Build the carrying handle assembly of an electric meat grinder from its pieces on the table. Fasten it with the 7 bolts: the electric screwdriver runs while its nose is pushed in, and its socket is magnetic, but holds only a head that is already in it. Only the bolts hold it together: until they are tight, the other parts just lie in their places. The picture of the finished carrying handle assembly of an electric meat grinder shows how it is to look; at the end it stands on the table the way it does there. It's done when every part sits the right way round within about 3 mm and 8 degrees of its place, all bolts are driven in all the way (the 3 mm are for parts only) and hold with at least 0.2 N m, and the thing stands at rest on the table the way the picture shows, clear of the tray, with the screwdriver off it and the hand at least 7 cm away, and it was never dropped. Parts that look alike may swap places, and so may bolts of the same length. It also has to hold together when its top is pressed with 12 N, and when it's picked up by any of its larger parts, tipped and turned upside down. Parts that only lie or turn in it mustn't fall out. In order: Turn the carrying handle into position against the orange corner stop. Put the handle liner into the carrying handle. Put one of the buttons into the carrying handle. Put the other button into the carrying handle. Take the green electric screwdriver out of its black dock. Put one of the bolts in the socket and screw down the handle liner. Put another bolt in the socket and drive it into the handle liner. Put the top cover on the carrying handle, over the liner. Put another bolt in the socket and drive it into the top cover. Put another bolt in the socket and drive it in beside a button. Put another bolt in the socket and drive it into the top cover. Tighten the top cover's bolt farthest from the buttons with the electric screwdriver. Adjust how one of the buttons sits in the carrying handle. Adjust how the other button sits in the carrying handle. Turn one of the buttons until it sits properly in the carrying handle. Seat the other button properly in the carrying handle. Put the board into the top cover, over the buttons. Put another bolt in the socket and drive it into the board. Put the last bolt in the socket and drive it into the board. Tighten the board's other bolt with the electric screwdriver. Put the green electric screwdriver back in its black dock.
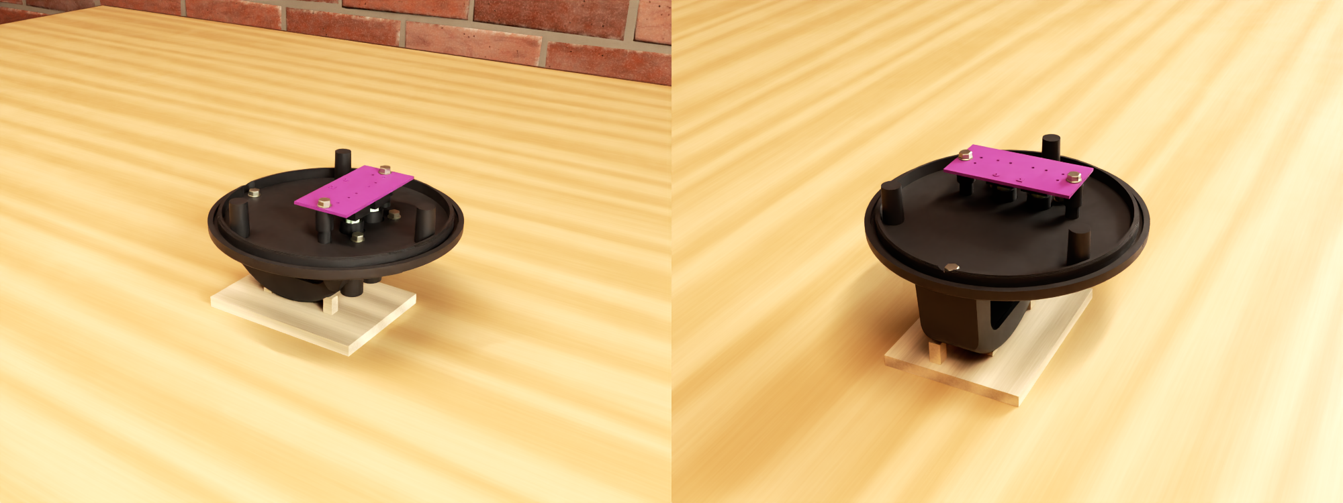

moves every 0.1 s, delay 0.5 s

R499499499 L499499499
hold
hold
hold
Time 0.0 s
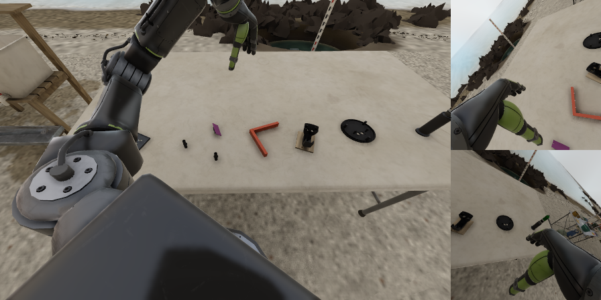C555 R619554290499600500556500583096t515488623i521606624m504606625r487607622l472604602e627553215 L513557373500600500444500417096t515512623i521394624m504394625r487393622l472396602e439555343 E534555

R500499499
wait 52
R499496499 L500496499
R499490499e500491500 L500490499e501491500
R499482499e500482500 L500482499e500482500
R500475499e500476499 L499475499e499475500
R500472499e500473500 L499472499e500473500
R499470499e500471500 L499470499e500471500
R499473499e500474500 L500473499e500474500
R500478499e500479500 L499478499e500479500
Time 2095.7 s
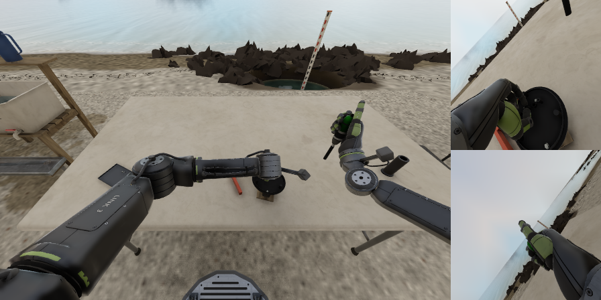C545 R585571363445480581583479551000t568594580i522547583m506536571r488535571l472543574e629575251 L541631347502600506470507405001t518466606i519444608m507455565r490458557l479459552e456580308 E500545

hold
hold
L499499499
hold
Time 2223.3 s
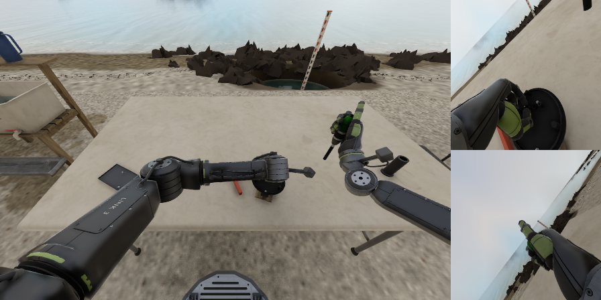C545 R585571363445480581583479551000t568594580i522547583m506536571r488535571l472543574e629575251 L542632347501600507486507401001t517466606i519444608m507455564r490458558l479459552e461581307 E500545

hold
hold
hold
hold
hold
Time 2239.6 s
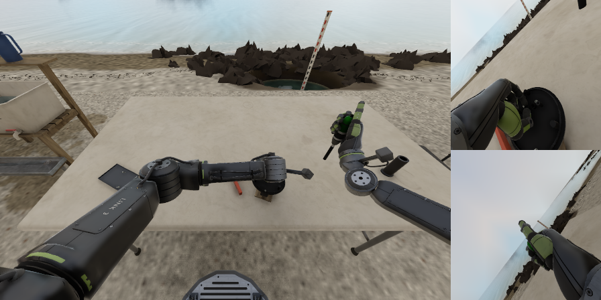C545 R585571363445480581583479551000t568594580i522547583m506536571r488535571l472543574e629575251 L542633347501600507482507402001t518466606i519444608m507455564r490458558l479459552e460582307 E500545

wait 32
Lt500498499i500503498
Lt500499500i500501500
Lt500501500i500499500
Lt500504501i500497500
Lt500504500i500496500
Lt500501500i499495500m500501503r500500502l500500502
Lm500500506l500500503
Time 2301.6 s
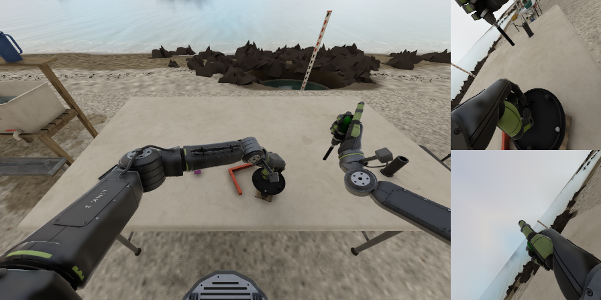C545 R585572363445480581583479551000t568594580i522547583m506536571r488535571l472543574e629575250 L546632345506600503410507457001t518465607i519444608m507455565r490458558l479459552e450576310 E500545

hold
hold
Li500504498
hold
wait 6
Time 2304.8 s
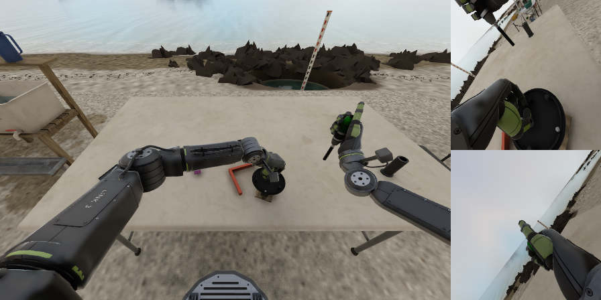C545 R585572363445480581583479551000t568594580i522547583m506536571r488535571l472543574e629575251 L546632345506600503410507457001t518465607i519444608m507455565r490458558l479459552e450576310 E500545

hold
L501498500i501505497
hold
hold
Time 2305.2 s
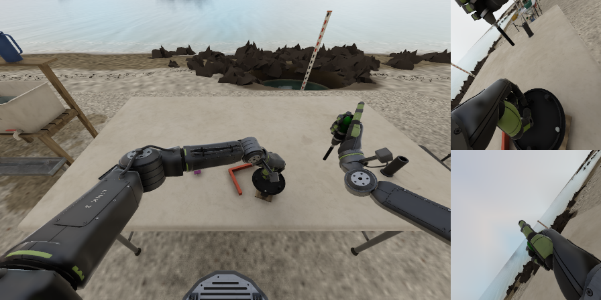C545 R585572363445480581583479551000t568594580i522547583m506536571r488535571l472543574e629575251 L547632345506600502410507457001t518465607i518444608m507455565r490458558l479459552e450576310 E500545

hold
hold
hold
hold
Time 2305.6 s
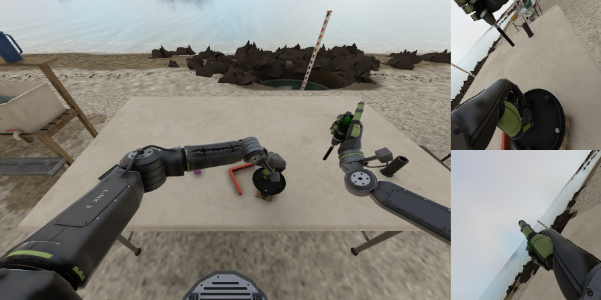C545 R585572363445480581583479551000t568594580i522547583m506536571r488535571l472543574e629575251 L547632345506600502410507457001t518465607i518444608m507455565r490458558l479459552e451576310 E500545

hold
hold
hold
L499499499
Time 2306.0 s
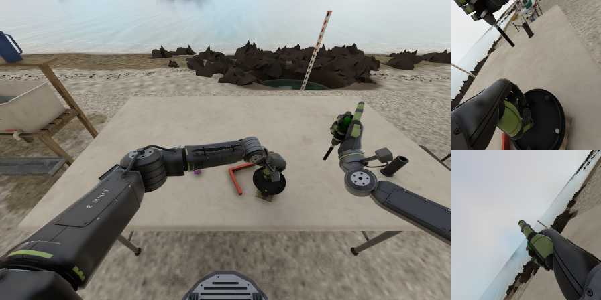C545 R585572363445480581583479551000t568594580i522547583m506536571r488535571l472543574e629575251 L547632345506600503410507457001t518465607i518444608m507455565r490458558l479459552e451576310 E500545

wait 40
L499498499500502500500
L499499499500503500500
L499499499500503500500t500495497
L499499499500503500500
L499498499500503499500
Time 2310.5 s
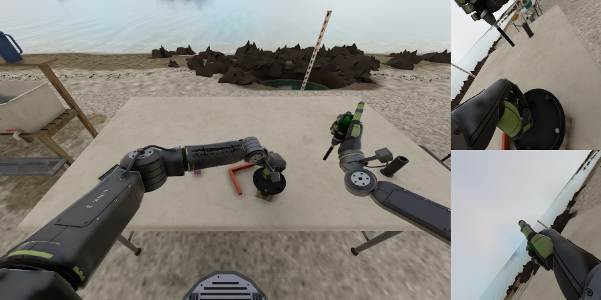C545 R585572363445480581583479551000t568594580i522547583m506536571r488535571l472543574e629575251 L547632345506600503410507457001t518465607i518444608m507455565r490458558l479459552e451576310 E500545

L499499499500503499500
L498499499501503500500
hold
hold
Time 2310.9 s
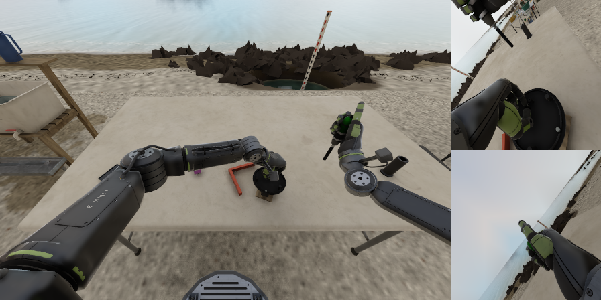C545 R585572363445480581583479551000t568594580i522547583m506536571r488535571l472543574e629575251 L547632345506600502408506461001t518465607i519444608m507455565r490458558l479459552e451576310 E500545

hold
hold
hold
hold
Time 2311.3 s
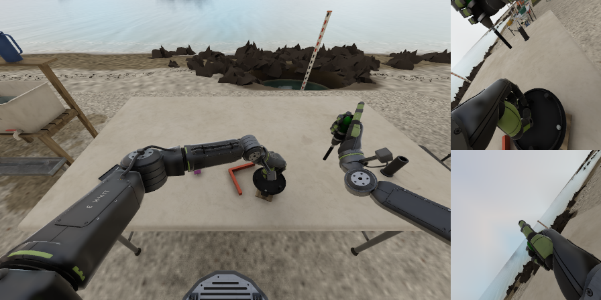C545 R585572363445480581583479551000t568594580i522547583m506536571r488535571l472543574e629575251 L547632345507600502407507465001t518465607i519444608m507455565r490458558l479459552e451576310 E500545

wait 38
L498499499
L497499498
hold
hold
hold
hold
hold
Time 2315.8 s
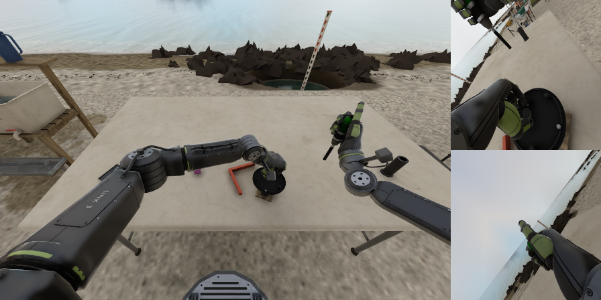C545 R585572363445480581583479551000t568594580i522547583m506536571r488535571l472543574e629575251 L547632345507600503407507465001t518465607i519444608m507455565r490458558l479459552e450576310 E500545

hold
hold
hold
hold
Li501504498
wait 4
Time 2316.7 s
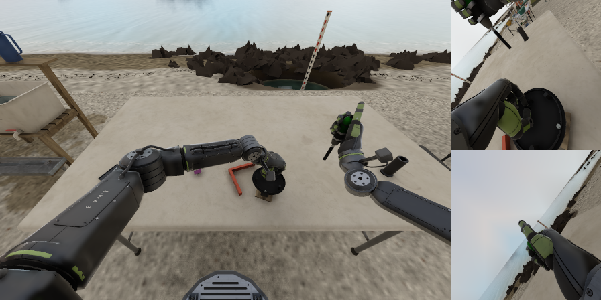C545 R585572363445480581583479551000t568594580i522547583m506536571r488535571l472543574e629575250 L547632345507600502407507465001t518465607i519444608m507455565r490458558l479459552e450576310 E500545

hold
hold
hold
hold
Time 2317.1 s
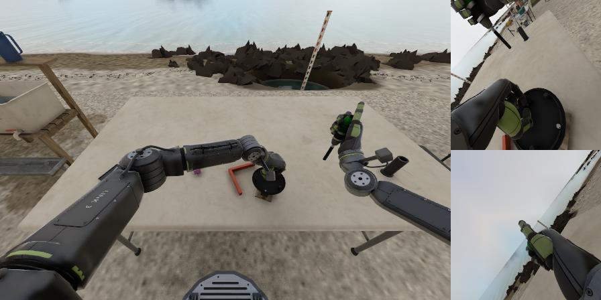C545 R585572363445480581583479551000t568594580i522547583m506536571r488535571l472543574e629575250 L547632345507600502407507465001t518465607i519444608m507455565r490458558l479459552e450576310 E500545

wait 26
L500498499
hold
L500499500
L500499500
L501499500
hold
hold
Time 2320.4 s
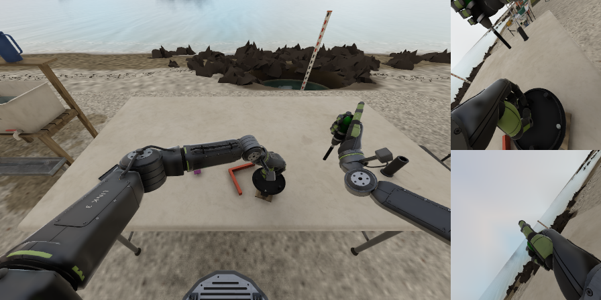C545 R585572363445480581583479551000t568594580i522547583m506536571r488535571l472543574e629575251 L547632345507600502407507465001t517465607i519444608m507455565r490458558l479459552e450576310 E500545

hold
hold
hold
hold
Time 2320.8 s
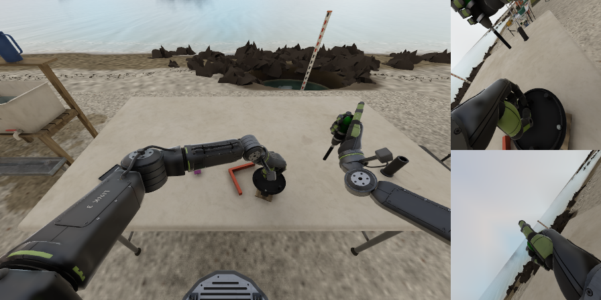C545 R585572363445480581583479551000t568594580i522547583m506536571r488535571l472543574e629575251 L547632346507600502407507465001t517465607i519444608m507455565r490458558l479459552e451576310 E500545

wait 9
Lt501495498
hold
hold
hold
hold
hold
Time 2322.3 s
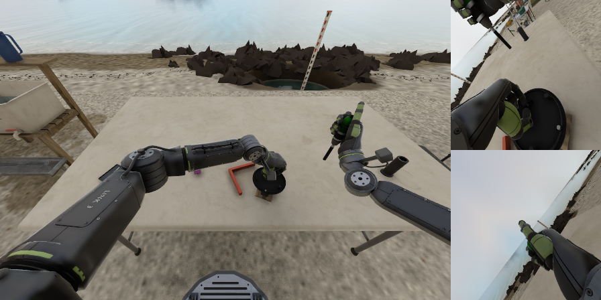C545 R585572363445480581583479551000t568594580i522547583m506536571r488535571l472543574e629575251 L547632346507600502407507465001t517465607i519444608m507455565r490458558l479459552e451576310 E500545

hold
hold
hold
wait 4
Lt501496498
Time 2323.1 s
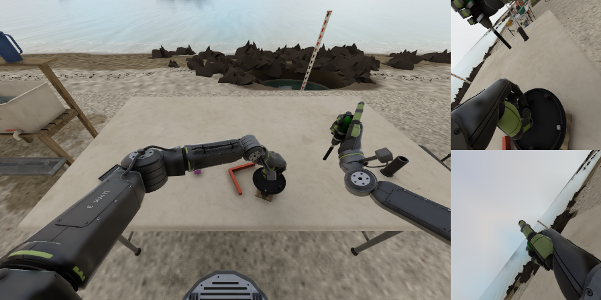C545 R585572363445480581583479551000t568594580i522547583m506536571r488535571l472543574e629575251 L547632346507600502407507465001t518465607i519444608m507455565r490458558l479459552e451576310 E500545

hold
hold
hold
hold
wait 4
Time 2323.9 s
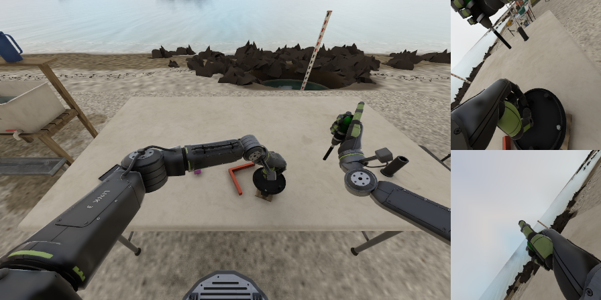C545 R585572363445480581583479551000t568594580i522547583m506536571r488535571l472543574e629575251 L547632346507600502407507465001t518465607i519444608m507455565r490458558l479459552e451576310 E500545

Li501505497
hold
hold
hold
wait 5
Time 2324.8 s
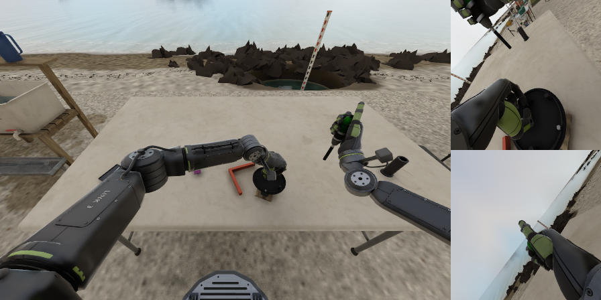C545 R585572363445480581583479551000t568594580i522547583m506536571r488535571l472543574e629575251 L547632346507600502407507465001t518466607i519444608m507455565r490458558l479459552e451576310 E500545

hold
L499499499500501500500
hold
L499498498500502500500
L499498498500503500500
L499499499500503500500
L499499499500503500500
hold
L499498499500502500500
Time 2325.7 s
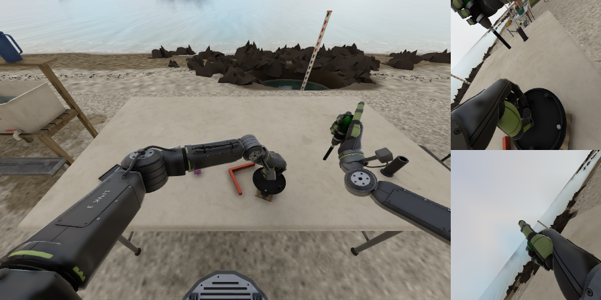C545 R585572363445480581583479551000t568594580i522547583m506536571r488535571l472543574e629575251 L547632345506600502406507467001t518466607i519444608m507455565r490458558l479459552e451576310 E500545

L499498499500503500500
hold
hold
hold
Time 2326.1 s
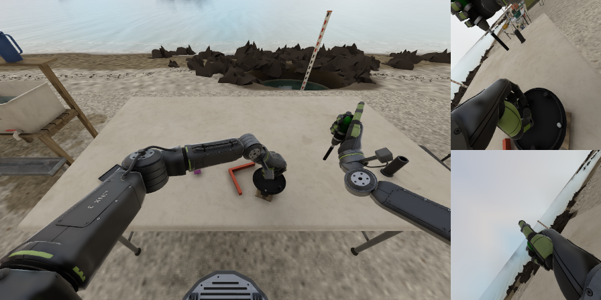C545 R585572363445480581583479551000t568594580i522547583m506536571r488535571l472543574e629575251 L547632345506600502405507470001t518466607i519444608m507455565r490458558l479459552e451576310 E500545

hold
hold
hold
hold
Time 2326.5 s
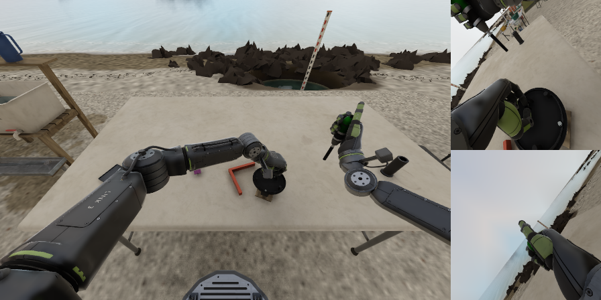C545 R585572363445480581583479551000t568594580i522547583m506536571r488535571l472543574e629575251 L547632346506600502404507473001t518466607i519444608m507455565r490458558l479459552e452577310 E500545

hold
hold
hold
hold
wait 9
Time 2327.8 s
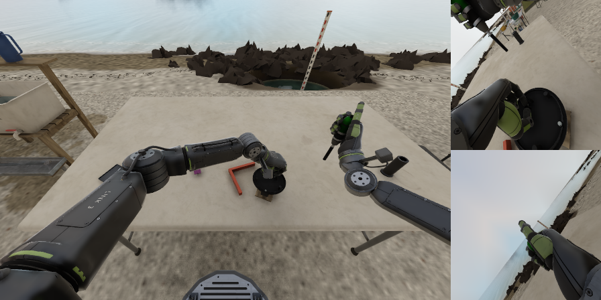C545 R585572363445480581583479551000t568594580i522547583m506536571r488535571l472543574e629575251 L547632345506600502404507473001t518466607i519444608m507455565r490458558l479459552e452577310 E500545

hold
hold
hold
Li500504498
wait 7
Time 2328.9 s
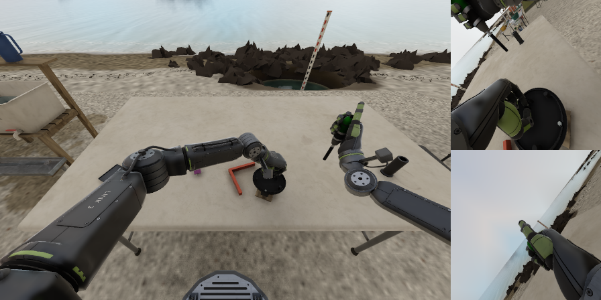C545 R585572363445480581583479551000t568594580i522547583m506536571r488535571l472543574e629575251 L547632345506600502404507473001t518466607i519444608m507455565r490458558l479459552e452577310 E500545

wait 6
L499499499t500495498
L499500499
L499501498
L499501498
L499500499
L499501499
hold
L499500499
L499500499
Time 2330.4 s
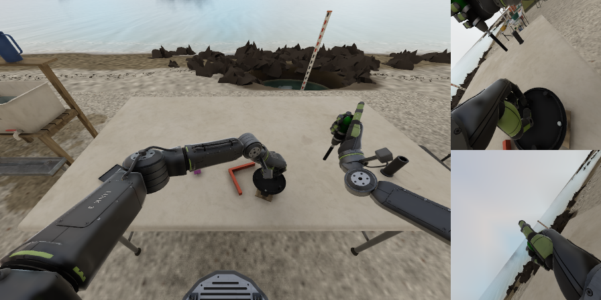C545 R585572363445480581583479551000t568594580i522547583m506536571r488535571l472543574e629575251 L547632345506600502404507473001t518465607i519444608m507455565r490458558l479459552e452577310 E500545

L499500499
L499500499
hold
hold
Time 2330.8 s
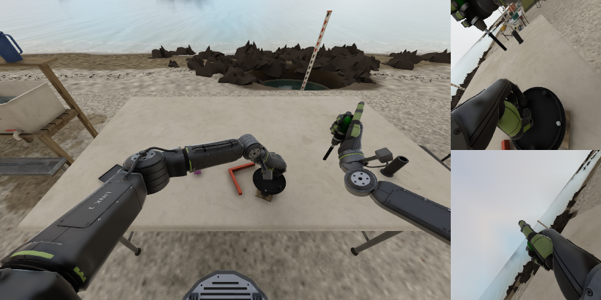C545 R585572363445480581583479551000t568594580i522547583m506536571r488535571l472543574e629575251 L547633345506600502404507473001t518465607i519444608m507455565r490458558l479459552e452577309 E500545

hold
hold
hold
hold
